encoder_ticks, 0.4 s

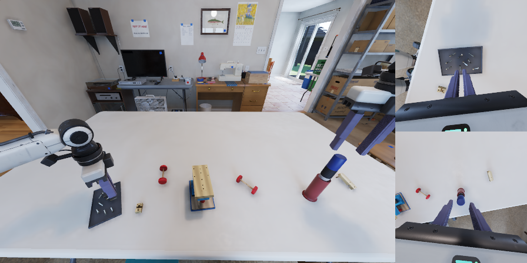R joints 141 60 -130 82 -68 99 36, 458 -441 248, 0 0 -100, -35 -94 0, 52. L joints 81 62 -83 105 86 -90 -15, 446 315 48, -1 0 -100, 85 53 -1, 11. Torso joints 266. Base. Camera 159 0 496, 84 0 -54, 0 -100 0
3649,2727,565,2981,1275,3170,2457,52,2969,2749,1105,3239,3024,1020,1874,11,266,0,0,2048

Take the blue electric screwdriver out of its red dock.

3648,2729,564,2983,1275,3169,2458,52,2965,2734,1105,3238,3017,1024,1861,11,266,0,0,2048
